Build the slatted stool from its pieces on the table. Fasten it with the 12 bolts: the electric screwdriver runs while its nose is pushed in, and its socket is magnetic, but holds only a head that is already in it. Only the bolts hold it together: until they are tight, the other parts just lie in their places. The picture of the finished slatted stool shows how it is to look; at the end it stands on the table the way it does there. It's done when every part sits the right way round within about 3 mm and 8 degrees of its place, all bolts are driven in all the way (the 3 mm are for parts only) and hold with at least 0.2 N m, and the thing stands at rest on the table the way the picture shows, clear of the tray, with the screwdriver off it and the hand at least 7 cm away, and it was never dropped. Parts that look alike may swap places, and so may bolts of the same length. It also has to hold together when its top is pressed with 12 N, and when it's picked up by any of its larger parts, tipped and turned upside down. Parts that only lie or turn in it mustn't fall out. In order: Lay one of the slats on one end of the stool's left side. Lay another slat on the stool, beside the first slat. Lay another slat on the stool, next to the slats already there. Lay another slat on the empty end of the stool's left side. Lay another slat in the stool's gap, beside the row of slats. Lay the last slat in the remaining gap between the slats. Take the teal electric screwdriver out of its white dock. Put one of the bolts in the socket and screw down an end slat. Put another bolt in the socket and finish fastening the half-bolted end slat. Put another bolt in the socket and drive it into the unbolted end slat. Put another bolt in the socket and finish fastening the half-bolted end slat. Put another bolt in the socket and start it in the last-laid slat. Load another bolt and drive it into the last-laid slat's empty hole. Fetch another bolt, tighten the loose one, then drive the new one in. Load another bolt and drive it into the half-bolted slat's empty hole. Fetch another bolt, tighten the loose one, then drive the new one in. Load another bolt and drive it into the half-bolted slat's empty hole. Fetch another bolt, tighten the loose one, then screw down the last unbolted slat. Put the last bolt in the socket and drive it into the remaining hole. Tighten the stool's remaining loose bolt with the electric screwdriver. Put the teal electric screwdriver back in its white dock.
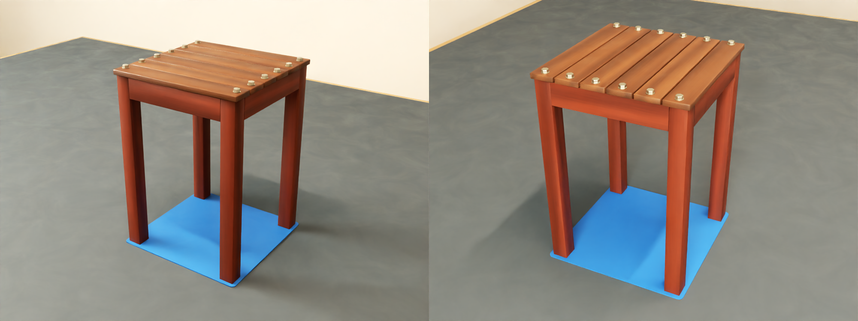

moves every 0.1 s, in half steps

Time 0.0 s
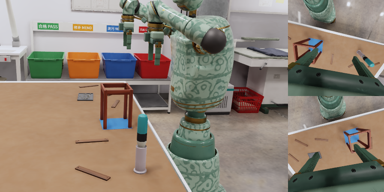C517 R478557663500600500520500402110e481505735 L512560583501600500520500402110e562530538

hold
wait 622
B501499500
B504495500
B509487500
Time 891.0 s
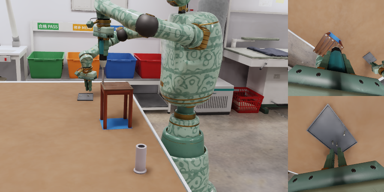C517 R417639736506599516407499536011e465550765 L452561621500600500437500578034e502522571

L504496500
L503496503500500500500
L499498502
hold
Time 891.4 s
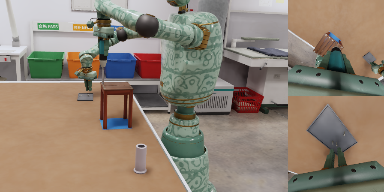C517 R417639736506599516407499536011e465550765 L452561621500600500437500578034e502522571

L504498500
L506500501
L503500503
L498498504
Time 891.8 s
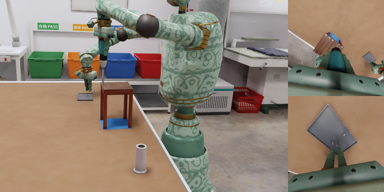C517 R417639736506599516407499536011e465550765 L453561621499600500437500578034e503522570

L499500502
L502500501
hold
hold
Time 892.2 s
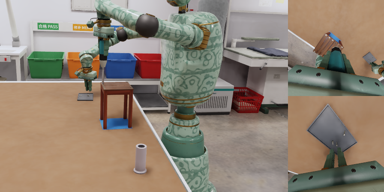C517 R417639736506599516407499536011e465550765 L453561622500600500437500578034e502522571

L502500501
hold
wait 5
L504498500
L503498499
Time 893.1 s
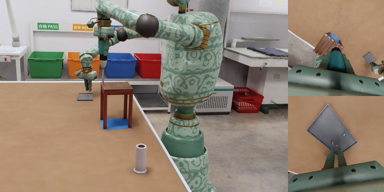C517 R416639736506599516407499536011e465550765 L453561621499600500437500578034e503522571

L501498503
L499498502
L498498499
L501498498
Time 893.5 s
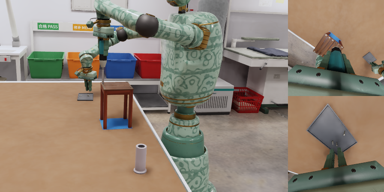C517 R417639736506599516407499536011e465550765 L452561621500600500437500578034e502522571

L504498502
hold
L499498502
L498498499
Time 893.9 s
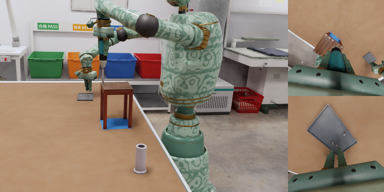C517 R417639736506599516407499536011e465550765 L452561621500600500437500578034e502522571

hold
L503498499
hold
hold
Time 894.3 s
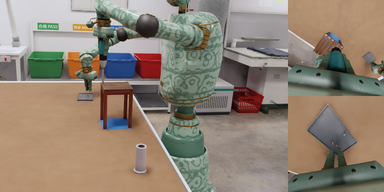C517 R417639736506599516407499536011e465550765 L452561621500600500437500578034e503522571

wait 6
L503494499
L501492498
L501492498
L503496499
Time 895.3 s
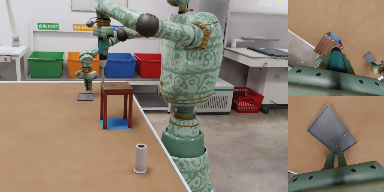C517 R416639736506599516407499536011e465550765 L452561621500600500437500578034e503522570

L503500499
L502500501
hold
L502498501
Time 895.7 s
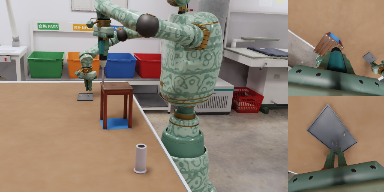C517 R416639736506599516407499536011e465550765 L452561621500600500437500578034e503522570

hold
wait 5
L502498501
L502498505
L501498507
